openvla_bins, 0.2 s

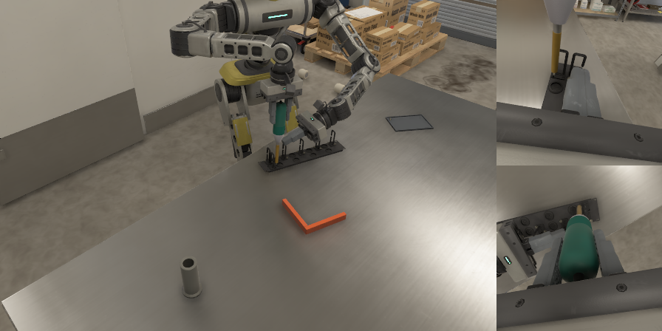R 93 -142 1202, -1 79 61, -91 24 -33, 36. L 122 -80 1317, -86 49 -10, -41 -56 72, 0. Base. Camera 1590, 0 -78 -62

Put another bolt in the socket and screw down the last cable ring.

127 131 129 128 128 128 60 128 128 128 128 128 128 0 128 128 128
